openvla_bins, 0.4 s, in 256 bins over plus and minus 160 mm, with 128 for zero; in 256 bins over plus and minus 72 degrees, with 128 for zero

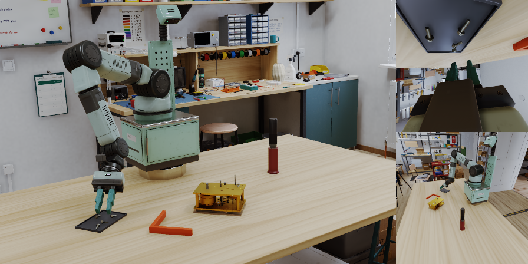R -294 237 1521, -5 79 -61, 100 3 -5, 24. Camera 624, -4 -97 -23

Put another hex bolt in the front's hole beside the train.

114 132 134 123 134 126 64
